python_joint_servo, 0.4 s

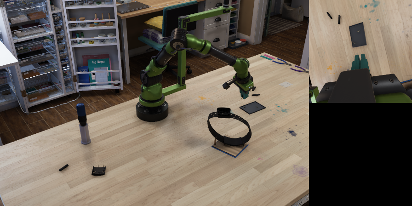R joints -1 35 50 100 -18 54 -53, 302 349 887, -16 39 -90, 98 -7 -21, 6. Camera 1307 -844 1757, -72 47 -52, 56 83 -3
arm.servo_j([-0.011, 0.611, 0.875, 1.745, -0.312, 0.944, -0.927])
arm.gripper.move(0.006)

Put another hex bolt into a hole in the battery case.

arm.servo_j([0.396, 0.616, 1.113, 1.730, -0.198, 1.169, -1.387])
arm.gripper.move(0.000)
